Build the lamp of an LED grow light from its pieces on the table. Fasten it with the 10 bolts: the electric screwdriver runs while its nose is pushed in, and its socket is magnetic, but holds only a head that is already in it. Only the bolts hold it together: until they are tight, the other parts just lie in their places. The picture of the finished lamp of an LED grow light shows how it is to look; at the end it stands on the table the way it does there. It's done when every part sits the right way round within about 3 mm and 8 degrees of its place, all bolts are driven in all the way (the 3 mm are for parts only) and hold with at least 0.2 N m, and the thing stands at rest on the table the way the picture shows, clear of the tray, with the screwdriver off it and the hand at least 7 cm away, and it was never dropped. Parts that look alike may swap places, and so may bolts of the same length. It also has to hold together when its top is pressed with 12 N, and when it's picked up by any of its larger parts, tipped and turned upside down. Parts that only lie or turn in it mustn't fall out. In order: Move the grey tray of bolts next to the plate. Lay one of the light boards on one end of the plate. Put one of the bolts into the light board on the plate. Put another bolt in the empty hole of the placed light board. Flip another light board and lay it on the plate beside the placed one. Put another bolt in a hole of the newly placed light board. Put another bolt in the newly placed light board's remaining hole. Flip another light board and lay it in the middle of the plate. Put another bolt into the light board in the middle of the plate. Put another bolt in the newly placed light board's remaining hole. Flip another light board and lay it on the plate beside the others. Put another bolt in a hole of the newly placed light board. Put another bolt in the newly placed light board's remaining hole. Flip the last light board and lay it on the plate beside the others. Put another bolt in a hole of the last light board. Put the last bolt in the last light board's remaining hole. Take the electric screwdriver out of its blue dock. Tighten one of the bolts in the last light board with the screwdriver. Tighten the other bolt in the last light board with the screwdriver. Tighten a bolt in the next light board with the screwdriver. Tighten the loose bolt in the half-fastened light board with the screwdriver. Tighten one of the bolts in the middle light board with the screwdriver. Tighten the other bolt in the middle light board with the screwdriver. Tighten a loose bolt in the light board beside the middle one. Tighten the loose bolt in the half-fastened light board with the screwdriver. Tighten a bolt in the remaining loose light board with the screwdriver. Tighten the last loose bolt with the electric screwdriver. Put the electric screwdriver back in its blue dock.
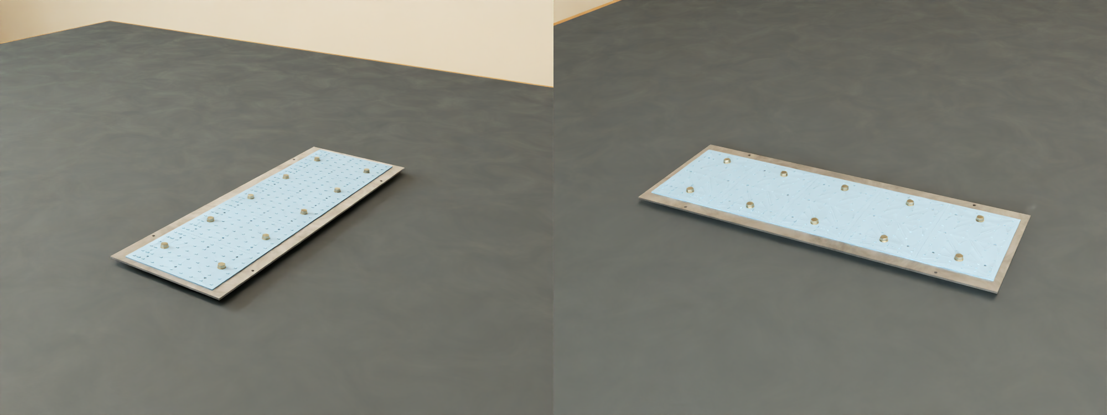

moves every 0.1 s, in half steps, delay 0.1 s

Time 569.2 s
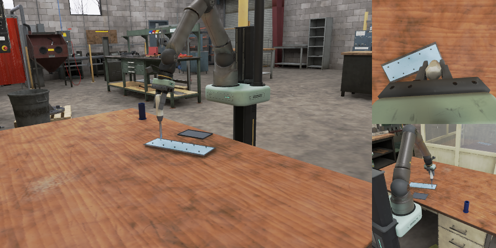C515 R467573588475594479434499576029e525455652

hold
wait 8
R497498497
R493498491500502500500
R486496481500506500500
R478494469500508500500
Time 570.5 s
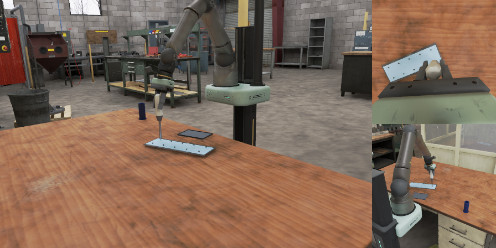C515 R466573587475595479435499576029e525456651

R473496460500506500500
R473500460499504502500
R477500466
R486500477
R492500488
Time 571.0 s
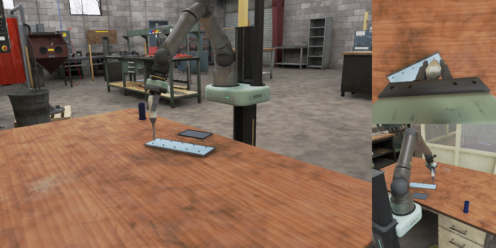C515 R460573577473594481439499579029e522463645

R498498495
hold
hold
hold
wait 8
R499502502
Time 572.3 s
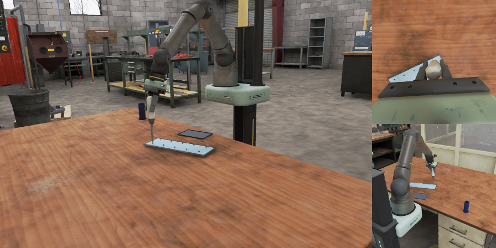C515 R459573576473594480439499579029e522463645

R501506503
R501508503
R502506501
R500506500
R501508498
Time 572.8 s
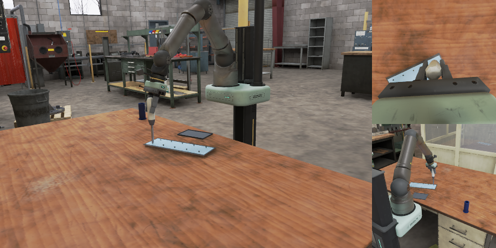C515 R459574576473594480439499579029e522464644

R501510498
R501512498
R500512500
R500512500
R500510500
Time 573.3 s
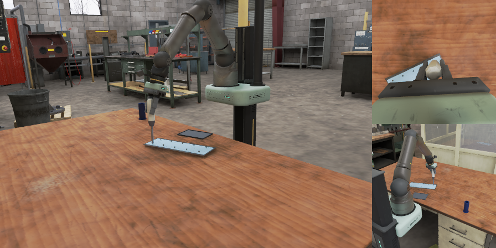C515 R459575576473594480439499579029e522465644

R502512501
hold
R500512500
hold
hold
